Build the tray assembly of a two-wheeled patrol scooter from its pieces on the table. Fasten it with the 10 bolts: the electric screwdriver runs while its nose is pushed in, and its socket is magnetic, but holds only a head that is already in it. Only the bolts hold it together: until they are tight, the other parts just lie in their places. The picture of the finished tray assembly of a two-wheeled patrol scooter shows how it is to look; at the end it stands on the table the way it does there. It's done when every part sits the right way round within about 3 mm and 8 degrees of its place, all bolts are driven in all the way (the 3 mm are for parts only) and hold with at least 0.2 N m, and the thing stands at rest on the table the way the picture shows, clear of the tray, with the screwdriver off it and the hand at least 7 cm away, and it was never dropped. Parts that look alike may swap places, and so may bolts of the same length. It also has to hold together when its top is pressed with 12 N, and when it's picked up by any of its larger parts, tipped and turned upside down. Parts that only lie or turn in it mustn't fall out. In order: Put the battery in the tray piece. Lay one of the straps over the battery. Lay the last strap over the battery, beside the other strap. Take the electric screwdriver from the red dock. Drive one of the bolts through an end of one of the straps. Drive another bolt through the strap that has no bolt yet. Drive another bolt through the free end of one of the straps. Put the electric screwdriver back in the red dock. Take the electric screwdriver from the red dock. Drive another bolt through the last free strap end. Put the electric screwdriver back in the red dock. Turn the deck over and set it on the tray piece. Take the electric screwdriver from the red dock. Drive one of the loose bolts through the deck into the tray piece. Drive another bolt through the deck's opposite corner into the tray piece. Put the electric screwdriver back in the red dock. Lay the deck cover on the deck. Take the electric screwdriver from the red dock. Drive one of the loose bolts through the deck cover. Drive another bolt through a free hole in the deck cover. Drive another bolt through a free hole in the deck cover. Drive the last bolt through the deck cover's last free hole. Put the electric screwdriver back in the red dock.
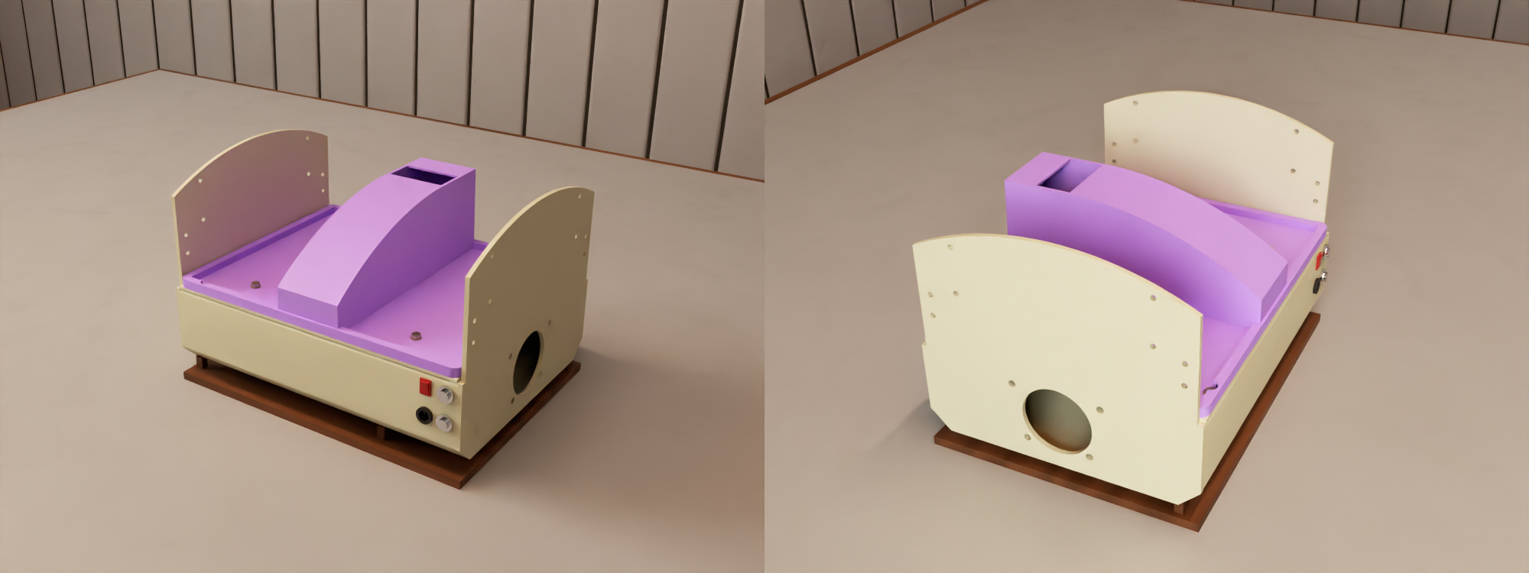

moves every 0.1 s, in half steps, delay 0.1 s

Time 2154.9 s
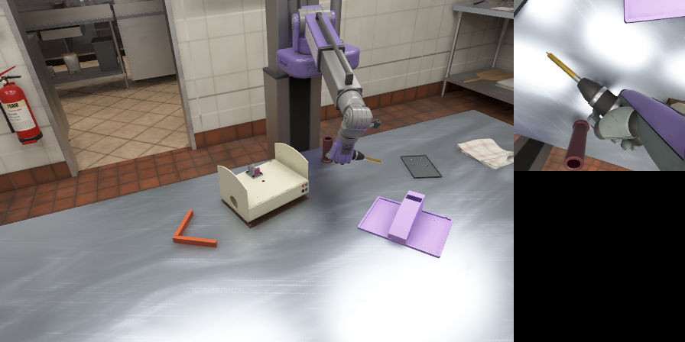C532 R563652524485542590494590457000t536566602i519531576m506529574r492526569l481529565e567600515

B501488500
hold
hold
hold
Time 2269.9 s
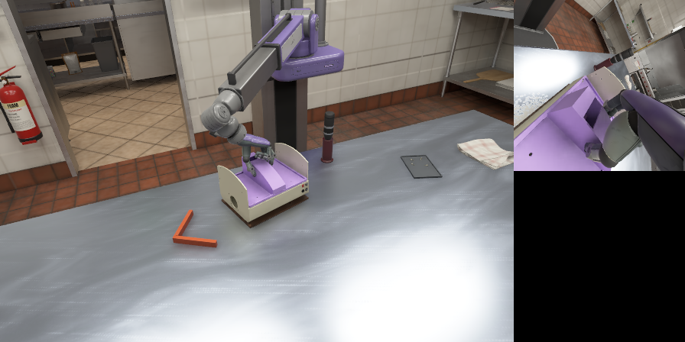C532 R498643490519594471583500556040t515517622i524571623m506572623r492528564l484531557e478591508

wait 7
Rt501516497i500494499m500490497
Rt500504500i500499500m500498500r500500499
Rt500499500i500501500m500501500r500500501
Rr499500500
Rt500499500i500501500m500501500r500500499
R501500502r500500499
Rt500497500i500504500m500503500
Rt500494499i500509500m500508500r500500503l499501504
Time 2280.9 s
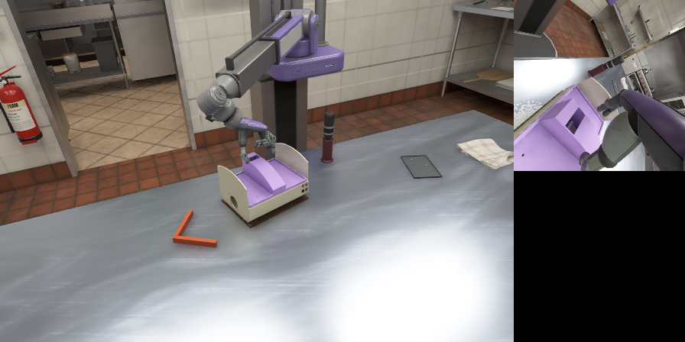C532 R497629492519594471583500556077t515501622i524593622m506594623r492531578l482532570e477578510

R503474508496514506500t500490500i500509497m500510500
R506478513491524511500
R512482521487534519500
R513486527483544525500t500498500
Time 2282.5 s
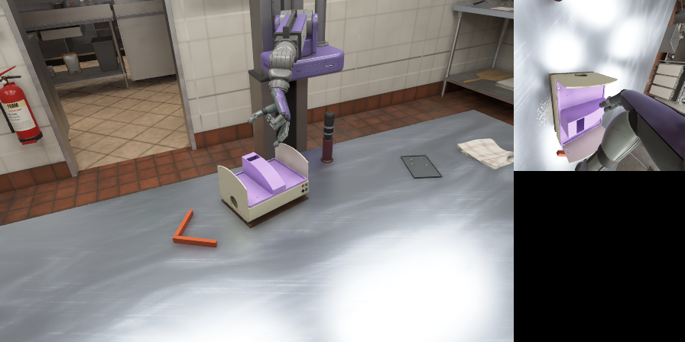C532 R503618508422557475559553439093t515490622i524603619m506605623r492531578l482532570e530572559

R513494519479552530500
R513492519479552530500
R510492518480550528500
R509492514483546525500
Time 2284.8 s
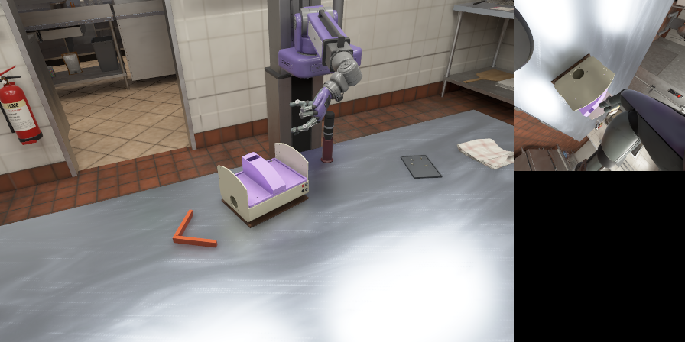C532 R535616526405527517497545411093t515490622i524603619m506605623r492531578l482532570e580582564

B501559500
B501553500
B500546499
B500535500
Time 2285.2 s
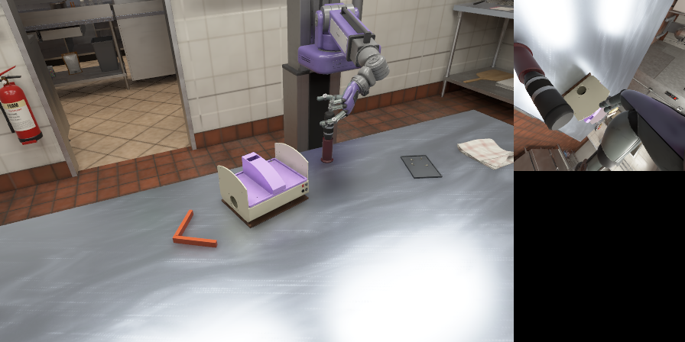C532 R557615534405527517496545411093t515490622i524603619m506605623r492531578l482532570e602582572

B500522500
hold
hold
hold
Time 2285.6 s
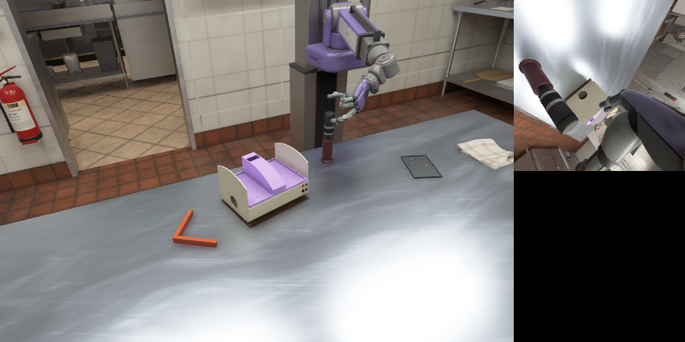C532 R562616535405527517496545411093t515490622i524603619m506605623r492531578l482532570e607582574

hold
hold
hold
hold
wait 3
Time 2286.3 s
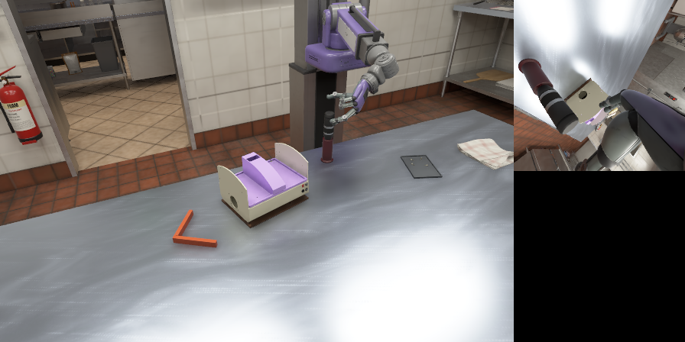C532 R562616535405527517496545411093t515490622i524603619m506605623r492531578l482532570e607582574

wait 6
R501500504497506503500
R502502506494514508500
R505504509492524513500
R505506513489532517500
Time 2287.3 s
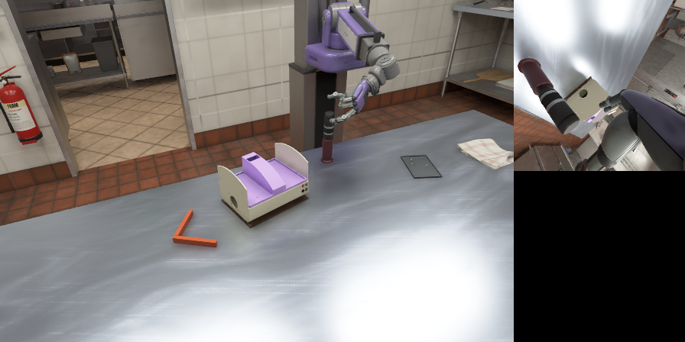C532 R562616536406524523489542410093t515490622i524603619m506605623r492531578l482532570e609585572

R505508515486540520500
R507508515482546523500
R506506513485544524500
R505506513486538522500
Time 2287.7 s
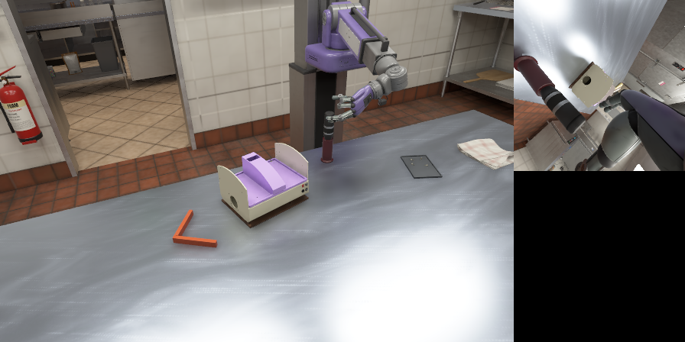C532 R564617540413516546459529413093t515490622i524603619m506605623r492531578l482532570e615593563

R503504509490528514500
R503502508495518510500
R501500504497510505500
hold
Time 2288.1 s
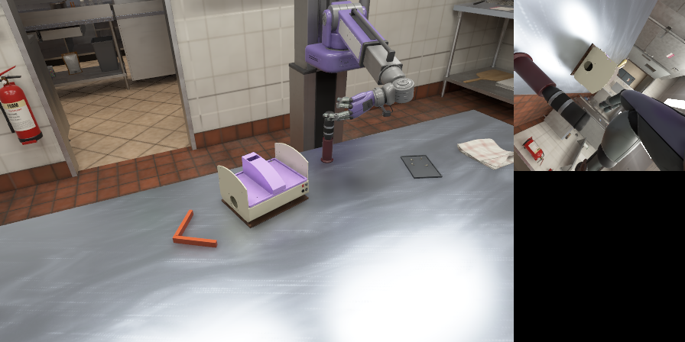C532 R565618542421511560443519421093t515490622i524603619m506605623r492531578l482532570e616597557

hold
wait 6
Rr499500502
Ri499500500m499500500r498505518l499502509
Ri498500500m498500500r495530539l495516526
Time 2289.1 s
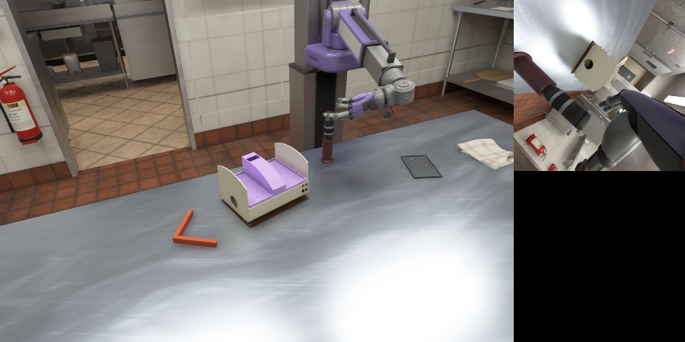C532 R565618542421511561442519421093t515490622i524603619m506605623r491531580l482532571e616597557

Ri498500500r497557540l491544533
Rr498560523l491559520
Rm499500500l493548504
Rr500519497l499525495
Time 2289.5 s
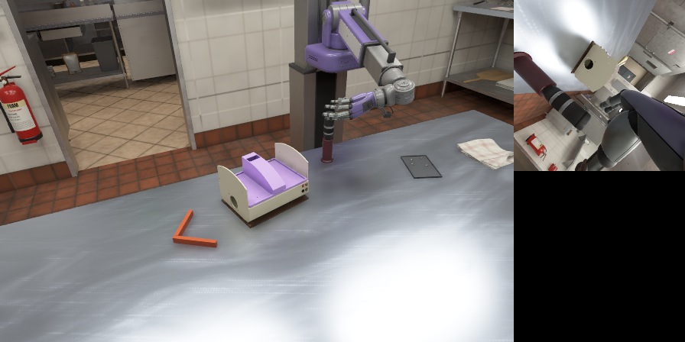C532 R565618542421511561442519421093t515490622i522603619m504605623r488594622l472589604e616597557

Rr500512497l501511496
hold
Rl500503499
Rl499503499
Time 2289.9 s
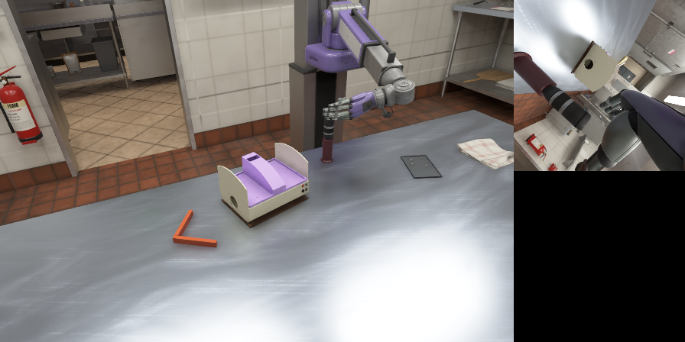C532 R565618542421511561442519421093t515490622i522603619m504605623r487606619l471601598e616597557

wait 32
R495506504
R491516510
R483532518
R475544527
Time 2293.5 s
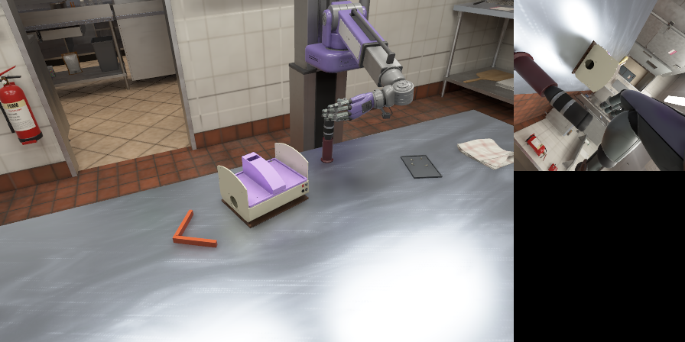C532 R564620543421510561442519421093t515490622i521603619m504605623r487606619l471602598e615600559

R469550532
R463550534
R464540531
R467528528
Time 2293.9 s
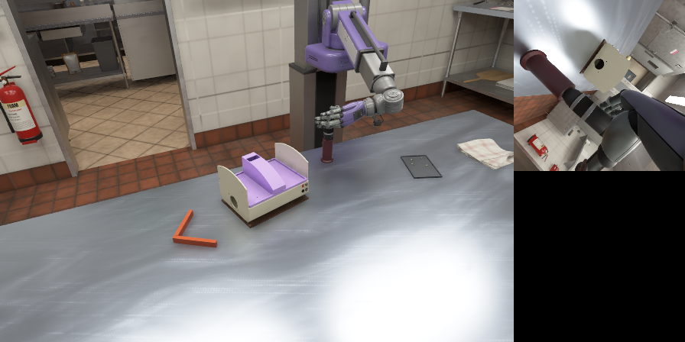C532 R557630549421510561442519421093t515490622i521603619m504605623r487606619l471602598e609608564

R474516524
R480510517
R489504510
hold
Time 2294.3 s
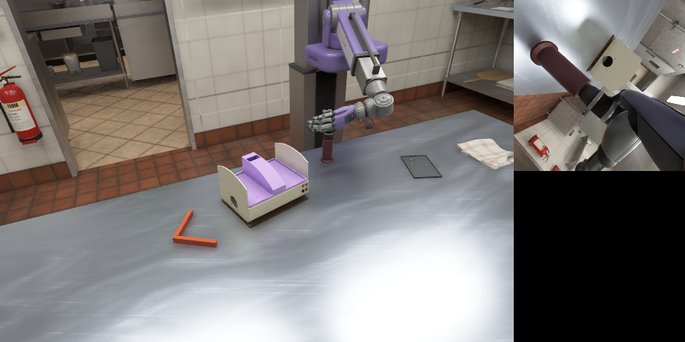C532 R553634553421510561442519421093t515490622i521603619m504605623r487606619l471602598e606610568

hold
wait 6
Rt500501500i500497501
Rt505514503i500477503m500488501r500496501
Rt512532502i499445490m501459495r500473503l501487506
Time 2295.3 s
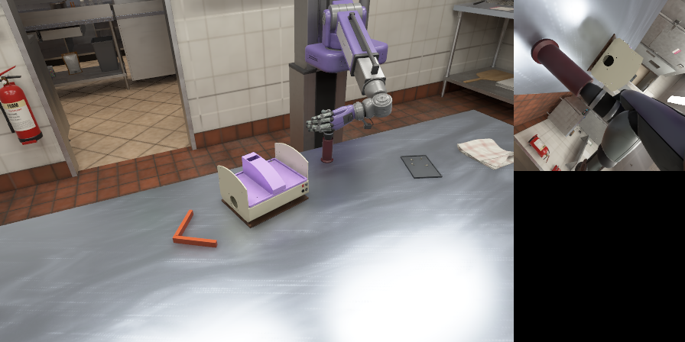C532 R553634554421511561442519421093t515491622i521601620m504605623r487606619l471602598e606610568

Rt516561489i498436463m501434470r502435485l504459505
Rt512555484i499455457m501440453r503431461l508436484
Rt507536484i499482466m501467463r504452451l509444465
Rt503516489i499495484r502482465l505469464
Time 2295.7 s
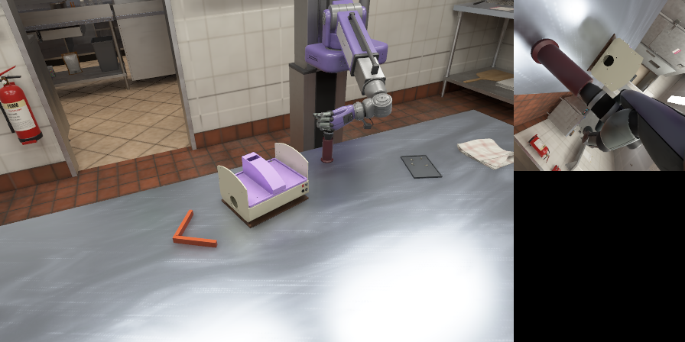C532 R552634554421511561442519421000t532547615i520537591m505534589r490535597l478548597e605610568

Rt501515490i499495482m500498494r501496486l502491481
Rt498512492i499495483m500499495r500499495l501498493
Rt497510493i499496484m500499496r500499495l502499493
Rt497505496i499495483m500499495r500499494l502499493
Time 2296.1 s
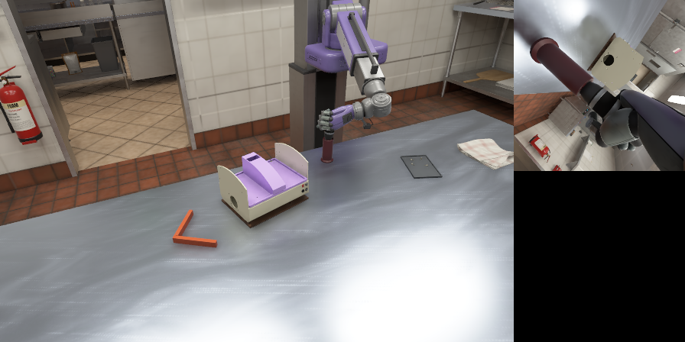C532 R552634554422511561441519421000t536558606i519535583m505530578r491526574l480530572e605610568

Rt499506496i499496483m500499495r500499493l503499494
Rt499507496i500496483m500499495r500500493l503499493
R504498499t499508496i500497483m500500495r500500493l504500492
R504494501t499506497i500497482m500500495r500500493l504500491
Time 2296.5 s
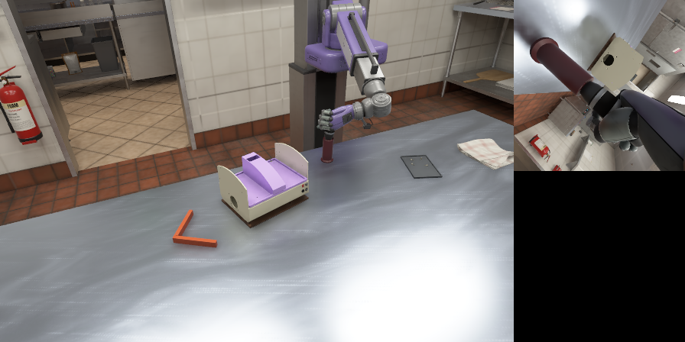C532 R552634554421511561441519421000t535562603i519533580m506529575r492526571l480529568e605610568

R504486501t499507496i500497481r500500493
R504474499t499507496i500497481r500501492l503500491
R504458499t498508495i500497480
R502442499i500498480l503501491
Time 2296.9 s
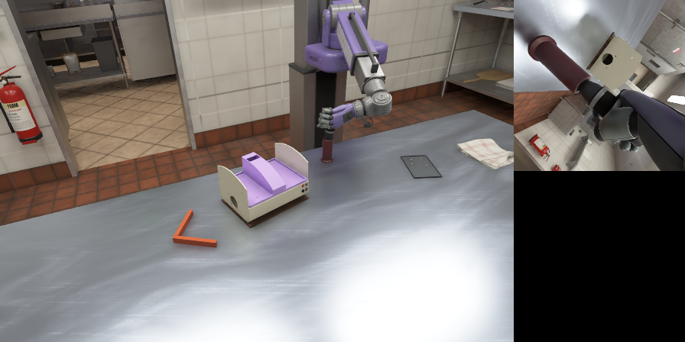C532 R553630553421510561442519421000t535563603i519533579m506529574r492526570l480528566e606606568

R499430503t498508495m500500496r500501492l503501491
R499420503l503501490
R499422503t498508495r500502491
R499428503i500498480
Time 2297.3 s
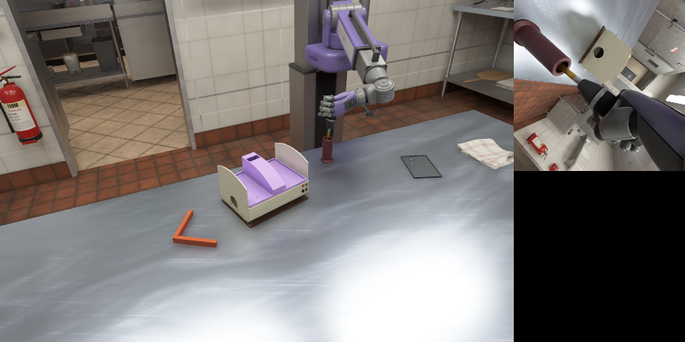C532 R553616553421511561442519421000t535564602i519533579m506528574r492526570l480528566e606594569

R499444503t498508495i500498479l503501490
R501458502
R500474500t498509494i500498478r500502491
Rm500501496
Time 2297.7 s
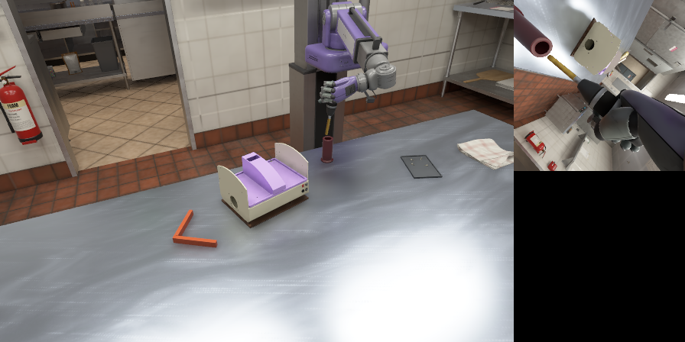C532 R553606554421510561442519421000t535564602i519533578m506528574r492526570l480528565e606587569

Rr500502490l504502489
Ri500498477
Rt497509494
hold
Ri500498476l505502489
Rr499502489
hold
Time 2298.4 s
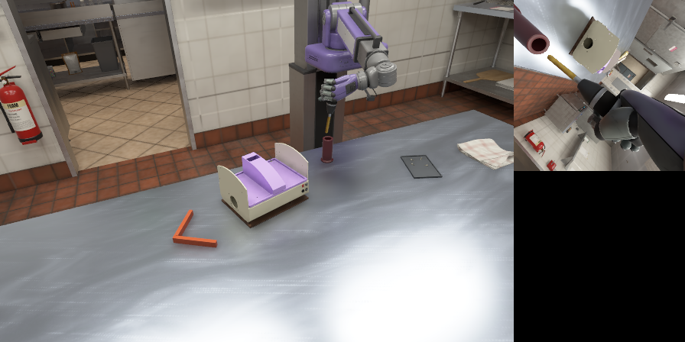C532 R553606554421510561442519421000t535565602i519533578m506529574r491526569l480528565e606587569

Ri500498475l505502488
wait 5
Rt498509494m500500497r500502488
Rl506503487
hold
hold
Rr500503488l505503487
hold
Rl504502487
Rl504502488
Rt498510494
Rr499503487
hold
Rl504502488
hold
Rl503502488
hold
Rt497509493
Rl503502489
hold
hold
Rr500503486l502502489
hold
Rm499500498
hold
Ri500497475
hold
Rl503501490
Rt498508495m501500497
hold
Rl504501491
hold
hold
hold
hold
Ri501497475
Rr500503485
hold
Rm500501498l504501491
hold
hold
Rt498508495i500498475
Rl504501492
hold
hold
hold
hold
R501498502499500496500m499500497l503501492
R503494503497504492500
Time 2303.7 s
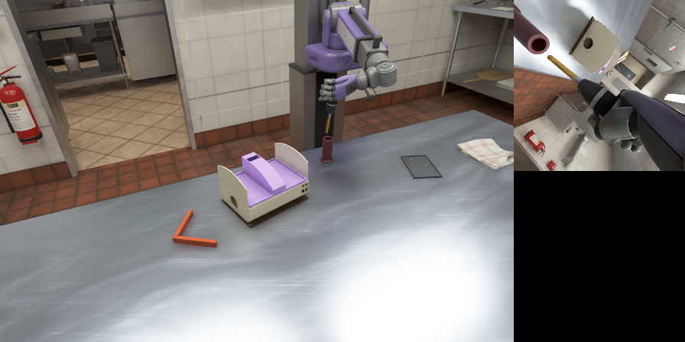C532 R553606554421510561442519421000t535565602i519533578m506529574r492526569l479528564e606586569

R510490503497508486500
R520496502496516476500l503502492
R529506505496524463500
R539522508493532456500m500500498
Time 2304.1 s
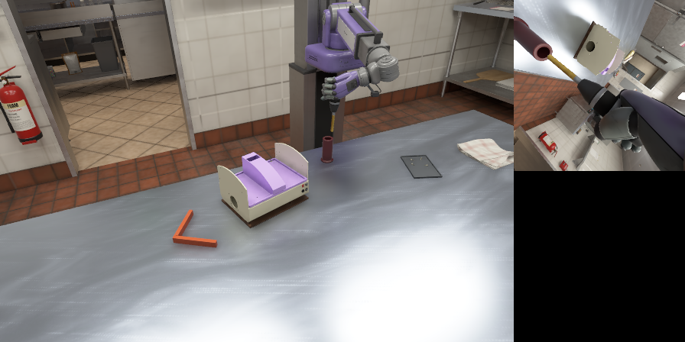C532 R557606554430523568438527427000t535565602i519533578m505529574r492526569l479528564e606580565

R546540512493536449500i499498475
R553558514492538446500t499507495m501500498
R558570514494538445500
R562576515494538445500
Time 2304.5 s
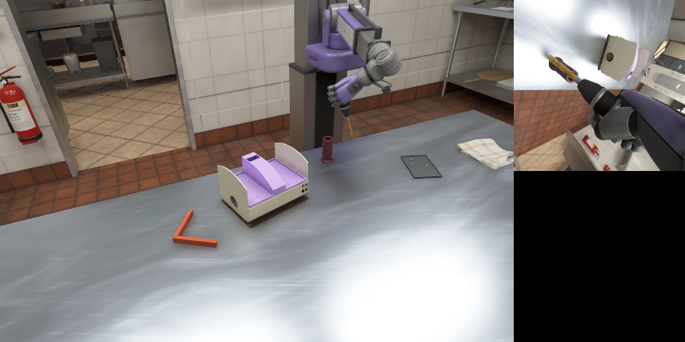C532 R568618557461545580434547441000t535566601i519533578m506529574r492526569l479528564e602577559

R565576518493538448500i500498475
R570578520493538448500
R573576522491536450500
R574574519491536450500l504501493
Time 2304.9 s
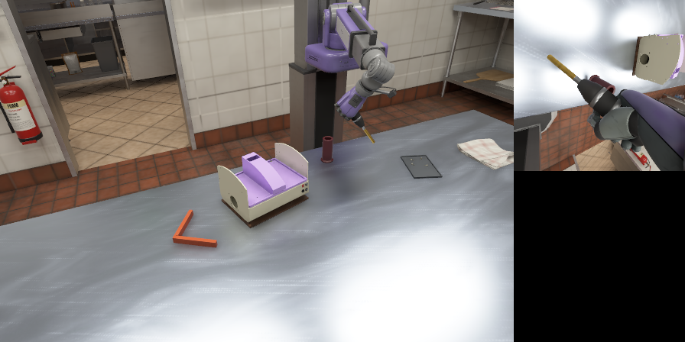C532 R583634561498555583441567455000t535566601i519532577m506529574r492526569l479528564e597583558

R577574520492534452500
R579574522493532454500t498507496
R581572521493532456500
R573564517493530462500
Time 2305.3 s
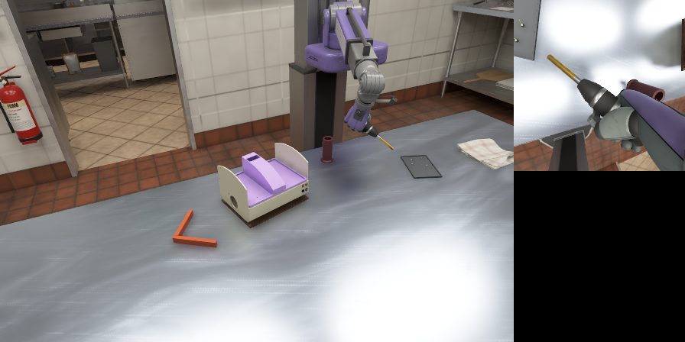C532 R600649564533553578455582463000t535565601i519532577m506529574r492526569l479528564e594593562

R564554514493524468500
R546540510495516479500
R528528507495510487500m499500498
R512514504497506492500
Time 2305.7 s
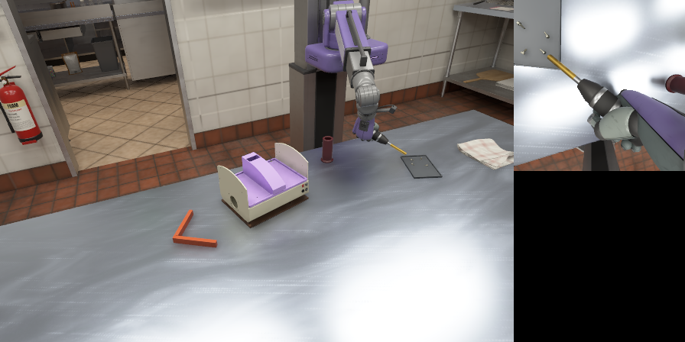C532 R611658566550548572465587466000t535565602i519532577m506529574r492526569l479528564e594602565

hold
hold
hold
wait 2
R500498500498500501500m501500498
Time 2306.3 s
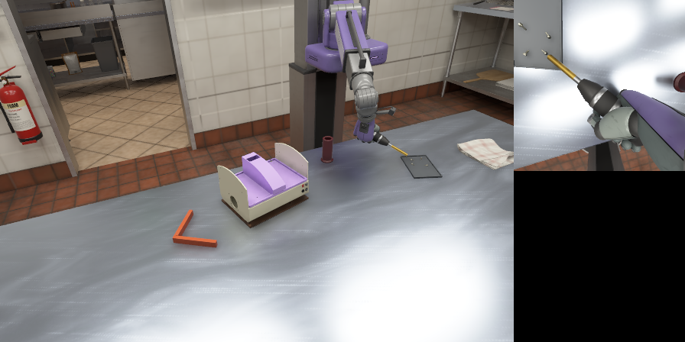C532 R612659566551547572465588467000t535565602i519532577m505529574r492526569l479528564e593603566

Rl504500493
Ri501498475
R498498501498500501500
Rt499507496
Ri500498475
hold
Rm500501498l503501494
hold
hold
Rl504502494
hold
hold
Ri499498475m499500497
hold
hold
Rm500500498
Rt498508495
hold
Ri500498475
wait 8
Rm501500498
hold
hold
hold
hold
hold
hold
Rm499500498
hold
hold
hold
hold
hold
hold
hold
Rt497507496l503502494
hold
Rm501500498
hold
Rt498507495
hold
hold
hold
hold
hold
Rt499507496m499501498
Rl504501494
hold
R504502499
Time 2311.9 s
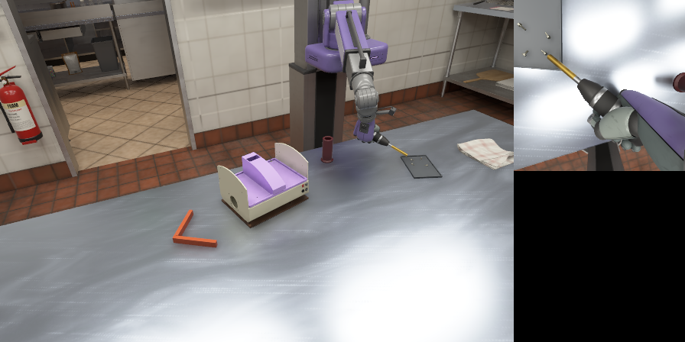C532 R612659566551548572465588466000t536565602i519532577m505529574r492526569l479528564e593603566

R509508497
R511512496499500503500
R508512497m500500497
R506510498
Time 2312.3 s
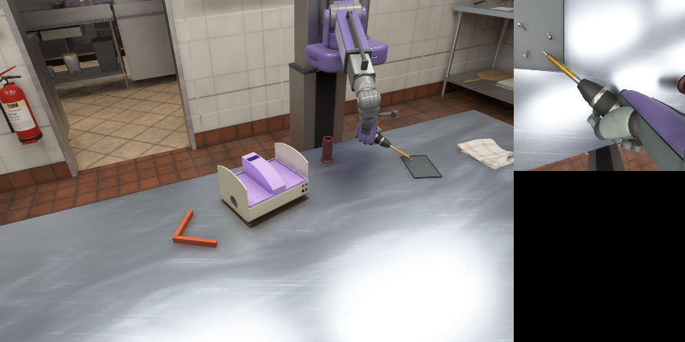C532 R613661565550548572464587467000t536565602i519532577m505529574r492526569l479528564e595605565

R506506498
R507500496m501500498l504500494
R509498495
R512498492
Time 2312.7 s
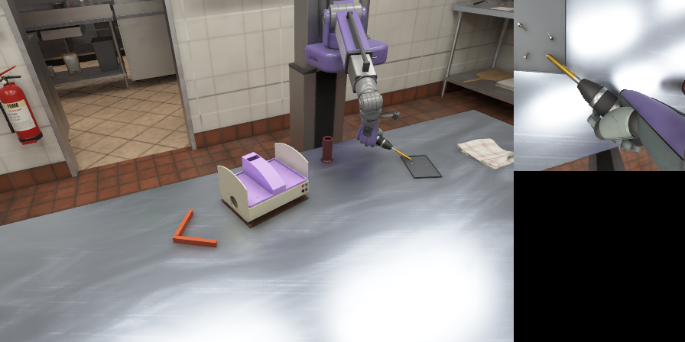C532 R615662564551548572464587466000t536565602i519532577m506529574r492526569l479528564e597606564

R517498488
R521498487500500500500
R523498486
R524498483
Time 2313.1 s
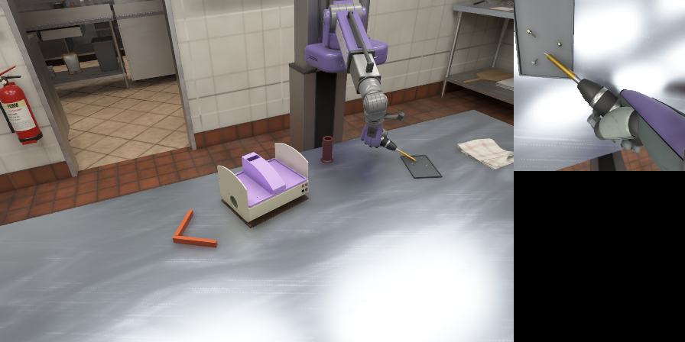C532 R619662562551548572465587467000t536565602i519532577m506529574r492526569l479528564e600606561

R526498483
R526498483
R525498485l503501494
R525498485500502500500m499499497
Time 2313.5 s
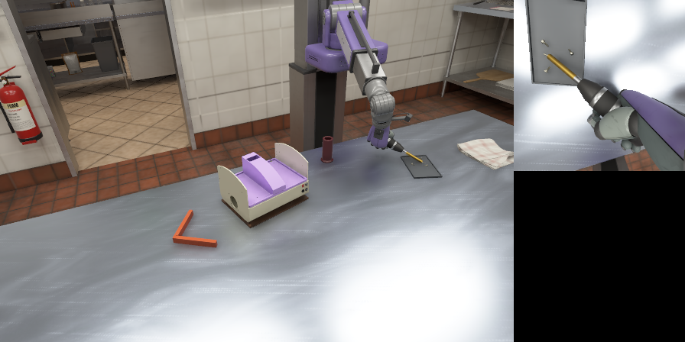C532 R624662558551548572465587467000t536565602i519532577m506529574r492526569l479528564e604606558

R526498489500504500500
R525498498498510501500
R526498508498518501500m500500498l504502494
R526498514500522500500
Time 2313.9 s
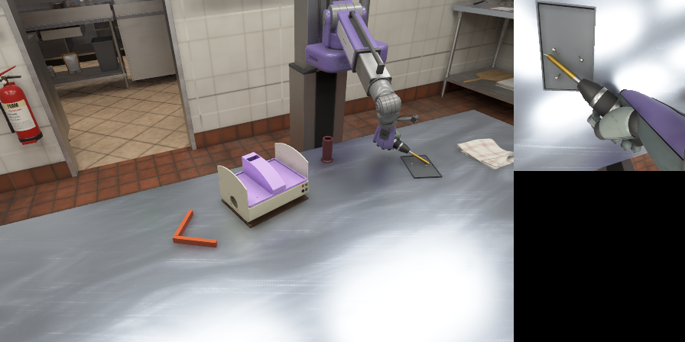C532 R630663557555548568463587469000t536565602i519532577m505528574r492526569l479528564e608606558

R527496516500522500500
R526496514500524500500
R526498514500524500500
R526498514500522500500
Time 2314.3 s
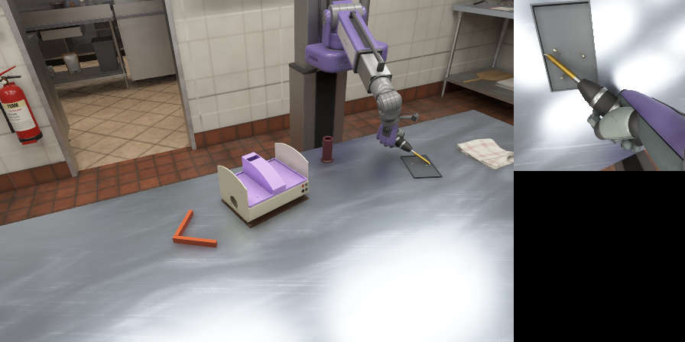C532 R636662559566548558458588476000t536565602i519532577m505529574r492526569l479528564e610606564

R526498514498522501500
R527498512498524501500
R529498509500522500500
R528496507500522500500
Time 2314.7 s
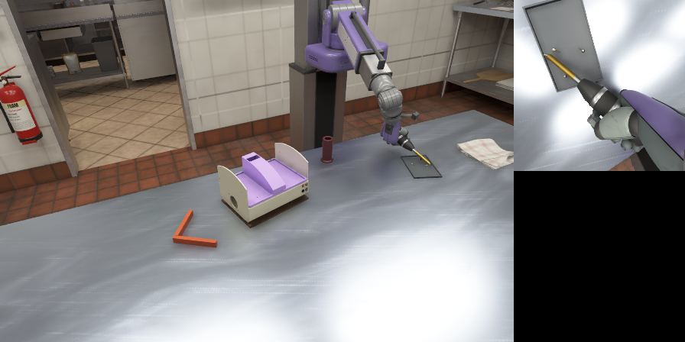C532 R642663561574548547455588482000t536565602i519532577m505529574r492526569l479528564e612606570

R528496507500524500500
R528498507498524501500m501501498
R528498507498524501500
R529498505500522500500
